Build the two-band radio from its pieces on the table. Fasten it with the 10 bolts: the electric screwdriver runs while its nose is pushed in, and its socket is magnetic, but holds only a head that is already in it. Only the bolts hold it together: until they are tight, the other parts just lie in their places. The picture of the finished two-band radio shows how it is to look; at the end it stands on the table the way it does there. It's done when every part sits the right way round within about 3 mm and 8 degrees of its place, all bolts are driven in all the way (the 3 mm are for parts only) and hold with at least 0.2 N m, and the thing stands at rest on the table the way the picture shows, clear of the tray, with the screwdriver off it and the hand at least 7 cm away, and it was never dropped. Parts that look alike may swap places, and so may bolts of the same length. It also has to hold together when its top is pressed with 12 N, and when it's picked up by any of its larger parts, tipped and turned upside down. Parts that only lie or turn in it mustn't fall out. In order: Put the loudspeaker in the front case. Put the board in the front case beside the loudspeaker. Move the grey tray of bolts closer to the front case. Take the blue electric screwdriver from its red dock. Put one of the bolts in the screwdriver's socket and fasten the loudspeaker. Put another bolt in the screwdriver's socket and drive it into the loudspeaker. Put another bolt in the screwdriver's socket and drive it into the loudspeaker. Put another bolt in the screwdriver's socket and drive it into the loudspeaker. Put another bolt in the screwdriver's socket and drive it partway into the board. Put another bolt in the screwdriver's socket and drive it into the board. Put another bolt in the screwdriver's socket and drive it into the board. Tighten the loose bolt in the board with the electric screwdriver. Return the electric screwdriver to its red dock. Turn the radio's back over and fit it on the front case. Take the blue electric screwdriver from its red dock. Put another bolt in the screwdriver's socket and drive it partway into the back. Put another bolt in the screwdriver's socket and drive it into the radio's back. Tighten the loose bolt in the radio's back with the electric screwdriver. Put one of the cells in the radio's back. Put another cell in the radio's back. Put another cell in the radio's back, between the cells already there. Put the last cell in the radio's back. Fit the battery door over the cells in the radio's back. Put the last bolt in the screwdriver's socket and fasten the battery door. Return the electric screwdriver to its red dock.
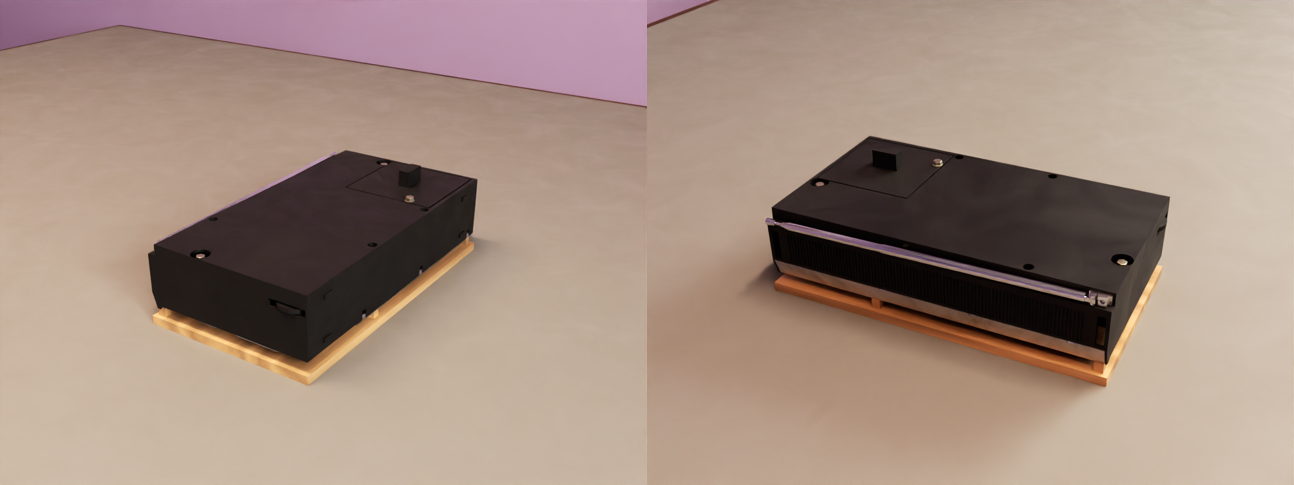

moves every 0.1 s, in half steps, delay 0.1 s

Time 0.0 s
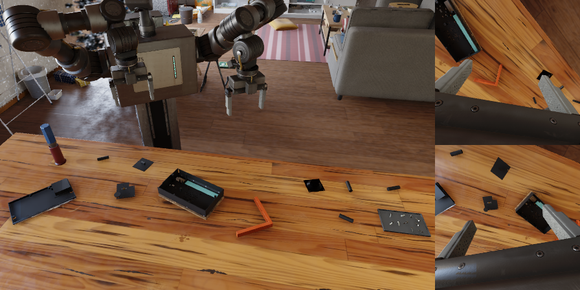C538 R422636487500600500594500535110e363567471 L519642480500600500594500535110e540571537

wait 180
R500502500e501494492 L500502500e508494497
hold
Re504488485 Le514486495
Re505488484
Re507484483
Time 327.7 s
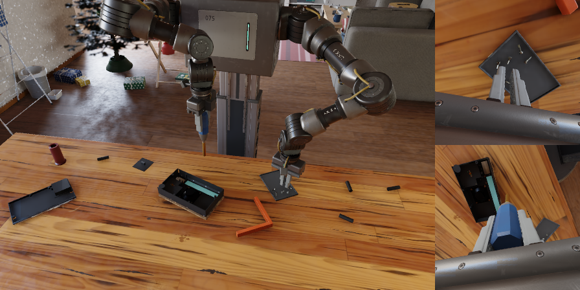C538 R482656476499600500552500586034e427561477 L558714460500600500419500559010e606608445

hold
hold
hold
hold
hold
hold
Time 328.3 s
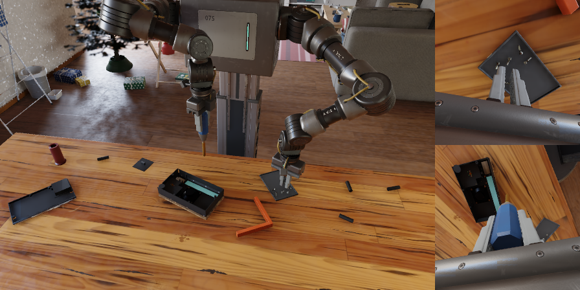C538 R481656476499600500552500586034e427561477 L558714460500600500420500559010e606608445

hold
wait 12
L498504501
L497516500500498500500
L497528500e490514500
L499534498500498500500
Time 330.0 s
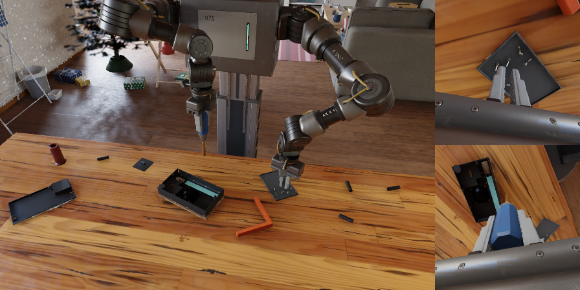C538 R482656476499600500552500586034e427561477 L558716460500600500419500559010e606609446

L500530500
L500518500
L500508500
L498504501
L500504503
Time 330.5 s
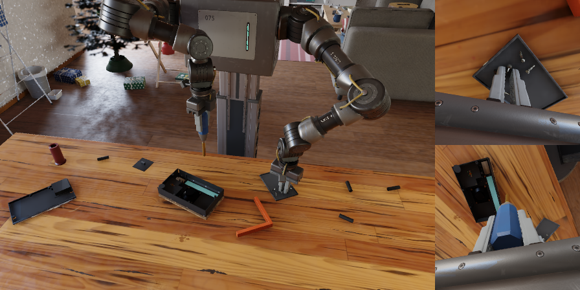C538 R482656476499600500552500586034e427561477 L558721460500600500419500558010e604612446

L500502500
hold
hold
L500502500500500500496
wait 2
L501502502500500500497
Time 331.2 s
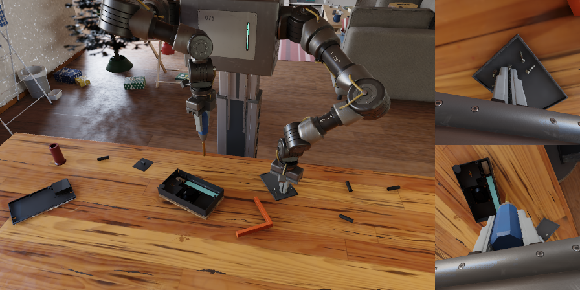C538 R482656476499600500552500586034e427561477 L558722460500600500419500558003e604613446

hold
hold
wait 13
L500500500
R500502500 L501490502
R500506500 L501476502
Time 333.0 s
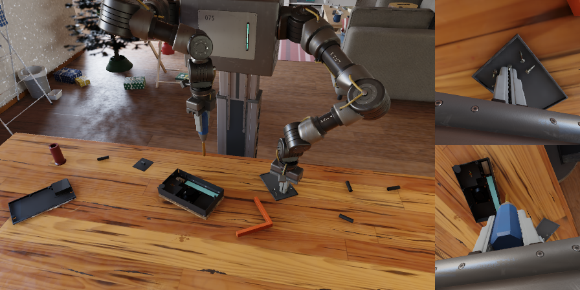C538 R481657476499600500552500586034e427561477 L558721460500600500419500558002e604612446

R501510502 L489450505
R501512502e503506498 L474426509500502503500
L448426513501516522500
R498502501 L425440515501534546500
L411456520499546563500
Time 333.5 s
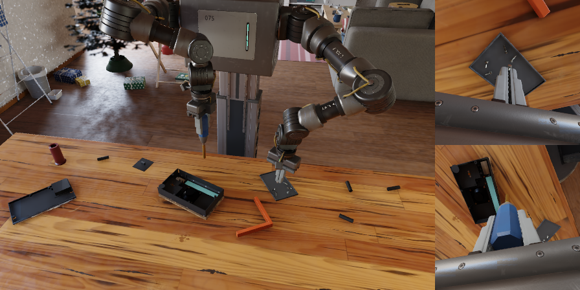C538 R481659476499600500552500586034e428562476 L551708462491600501423493564002e605606445

L405464522495550571500e589520554
L402472522487548574500
L400476518480544574500
L403482519474540573500
L404486518470536574500
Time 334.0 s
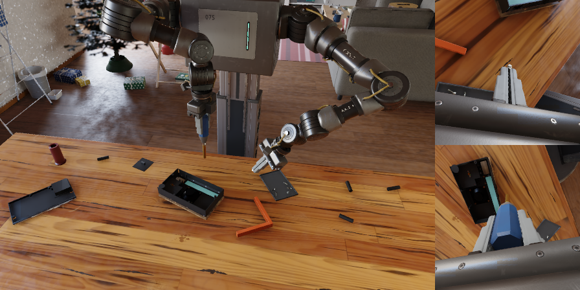C538 R482659476499600500552500586034e428562476 L524700468435575508473468591002e624615458

L408496520466532576500e489582533
L411502520464528576500
L410504519460522574500
L411504517461514568500
L416504517472508550500
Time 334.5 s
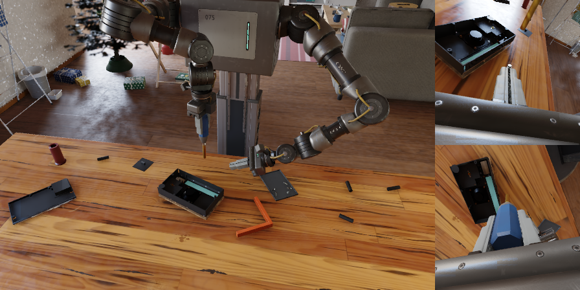C538 R482659476499600500552500586034e428562476 L504699472406532511507489599002e618632463

L425500515484504526500
L428494510
L434492508
L443490507
L456490505
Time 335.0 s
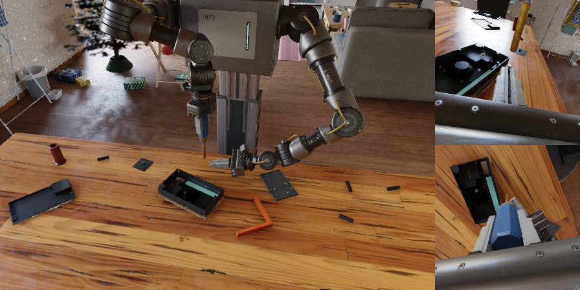C538 R482659476499600500552500586034e428562476 L484698475402516511511500599002e602646465

L475494503
hold
hold
hold
hold
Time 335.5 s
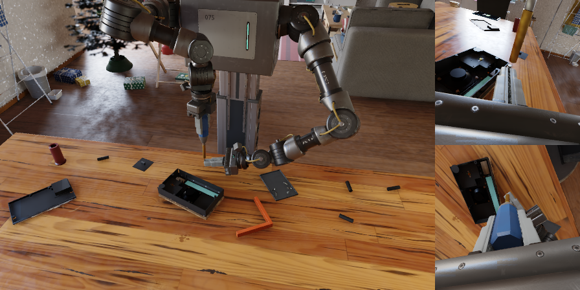C538 R482659476499600500552500586034e428562476 L481697475402517511511500599002e600647465

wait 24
R500500500
R502506499
R502508499
R502506499
R500504500
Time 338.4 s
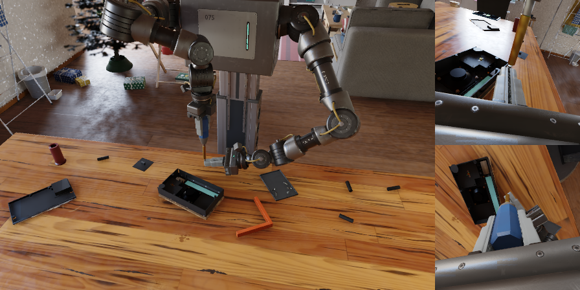C538 R482661475499600500552500586034e428564476 L481698475402517511511500599002e600647465

R500502500
R499500498500494500500
R502498499500486500500
R503498500500478500500
R501500502500476500500
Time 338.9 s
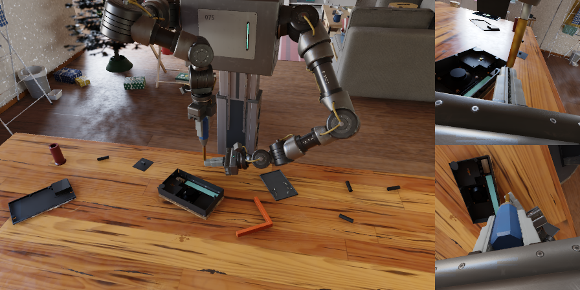C538 R482661475499600500546500589034e428564476 L481698475402517511511500599002e600647465

R500500503500474497500
R497500502500476497500 L498498501
R496500501500474500500
R497500500500476500500
R500500500500474500500e504492502
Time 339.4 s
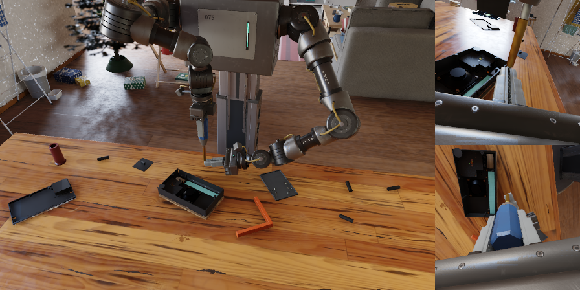C538 R481662475500600500526500597034e428564476 L481698475402517511511500599002e600647465

R503500500500476500500
R503500500500474500500
R501498502500474500500
R500500500499476498500
R498500501499476498500
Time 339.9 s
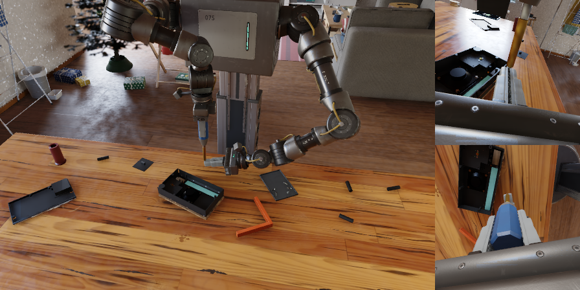C538 R482661475499600500504500600034e429562476 L481698475402517511511500599002e600647465

R500500500500476500500
R502498499500478500500
R502498499500484500500
hold
hold
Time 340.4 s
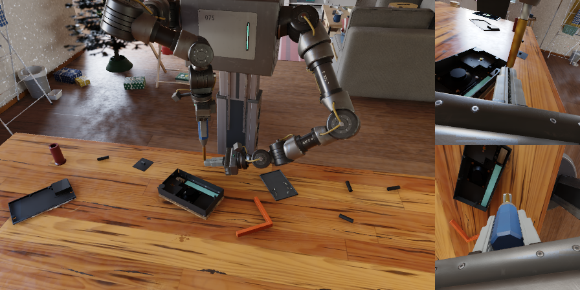C538 R482661475499600500487499599034e429562476 L481697475402517511511500599002e600647465

hold
hold
R501500502499498498500
R501500502499490498500
R502500499500480500500
R502500499500476500500
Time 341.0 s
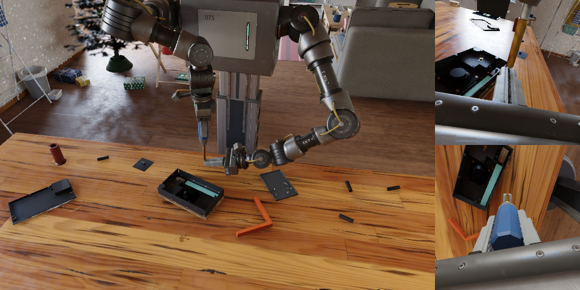C538 R482662475499600500482500598034e429562476 L481698475402517511511500599002e600647465

R500500500499474498500
R498500501499474498500
R500500500499476498500
R502498499500476500500e506492501
R503498500500476500500
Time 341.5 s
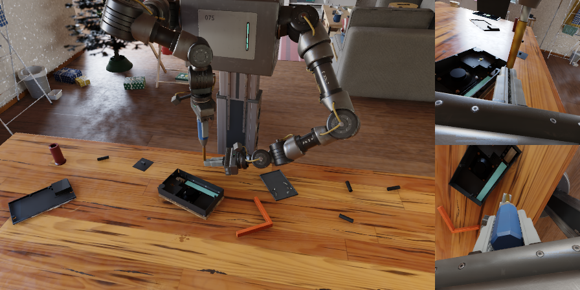C538 R482662475499600501460499591034e430561476 L481697475402517511511500599002e600647465

R503498500499474498500
R501498502499474498500
R498498501499474498500
R498498501499476498500
R500496500499478498500
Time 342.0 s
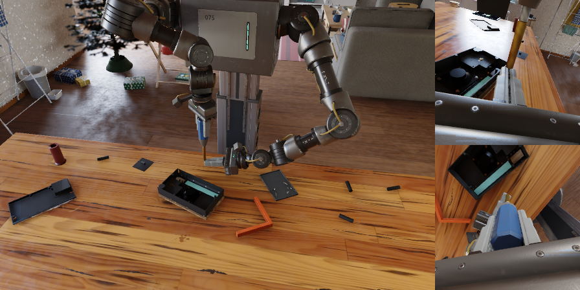C538 R482662475500600500440500580034e430561476 L481697475402517511511500599001e600647465

R500496500500480500500
R502496499
hold
R500496500499498498500
hold
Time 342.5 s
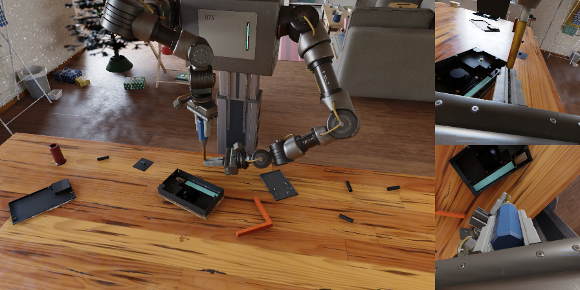C538 R482662475499600500434499575034e430560476 L481697475402516511511500599002e600647465

L501500502500500500500
hold
hold
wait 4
L498500501500500500514
L498502501500500500508
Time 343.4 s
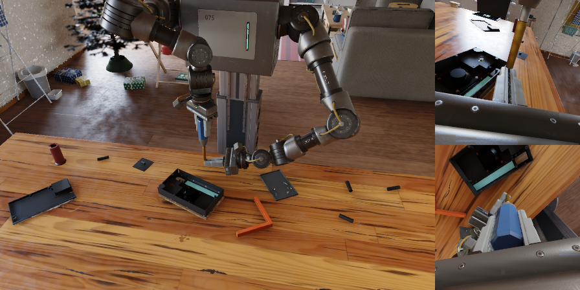C538 R482662475500600500433500574034e429560476 L481697475402516511511500599002e600647465

hold
L500500500
hold
L507498500
L516496498
L536494496
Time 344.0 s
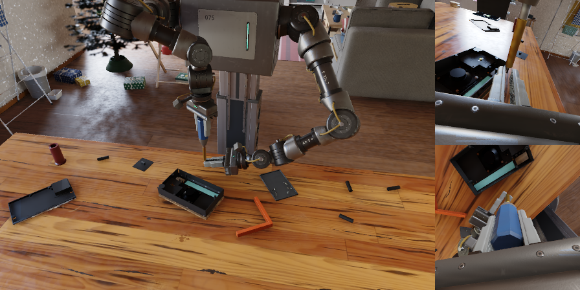C538 R482662475500600500433500574034e429560477 L482697475402516511511500599009e600647465

L559492492
R495498496 L553496471499502491500e537458483
R485500489 L523500444496504478496
R462502471e473496507 L486506419493506463500
R436506453 L459512416493508453500
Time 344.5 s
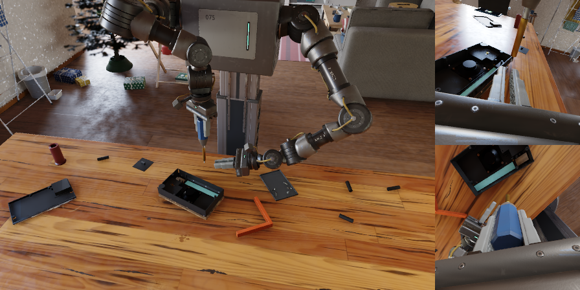C538 R480662474500600500433500574034e427560477 L491697467404526512512500599004e606636459

R418508438500500500500 L447510420494508450500
R411512436 L450508428494508455500
R426520445 L464504440494506465500
R449532463 L478502459497504475500
R473542480 L490502480497502485500
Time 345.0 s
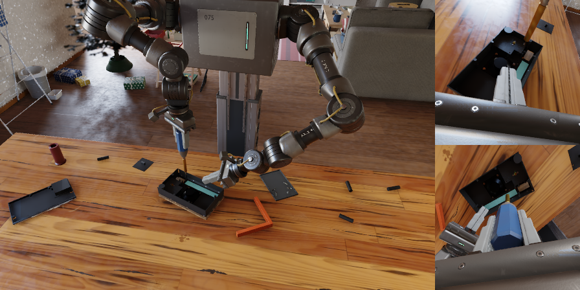C538 R461666460500600500433500574034e413564480 L480699450420558515519500598001e587622445

R489546488
R496544495e509530491 L500500500
R499538498
R500524500
hold
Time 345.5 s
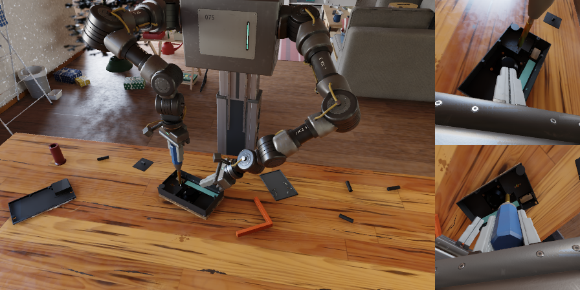C538 R459676457500600500433500574034e414570478 L479699448423561515519500598001e586621444

R501500502
hold
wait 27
R498498501
R498500501
hold
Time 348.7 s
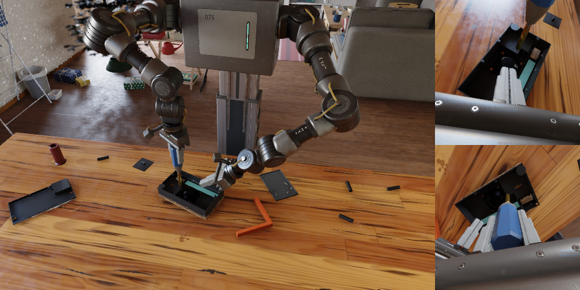C538 R458678457500600500433500574034e414572478 L479699448423561515519500598001e586621444

R501500502
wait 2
R500498500
R500498497
R502498499
R503498500
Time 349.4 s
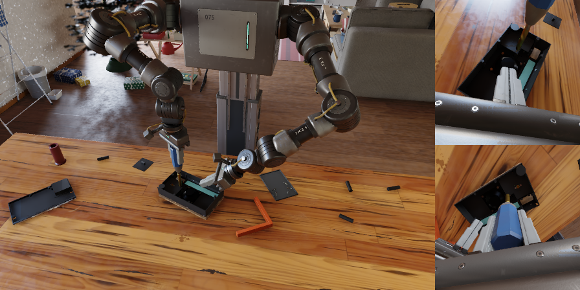C538 R458678457500600500433500574034e414572478 L479699448423561515519500598001e586621444

R502498503
R500498503
R497498500
R498498497
hold
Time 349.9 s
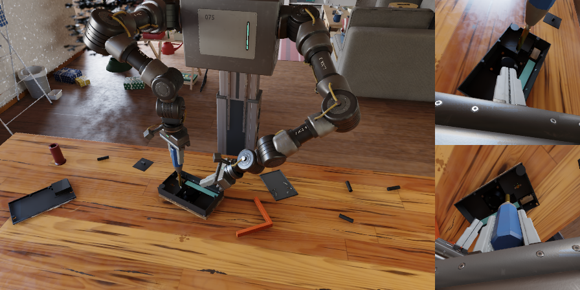C538 R458678457500600500433500574034e414572478 L479699448423561515519500598001e586621444

R503498500
R502498503
R501498504
R497500502
R497500500
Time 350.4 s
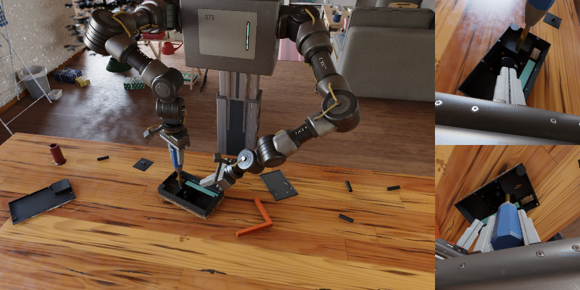C538 R459679457500600500433500574034e414573478 L479699448423561515519500598001e586621444

hold
hold
R501498502
hold
hold
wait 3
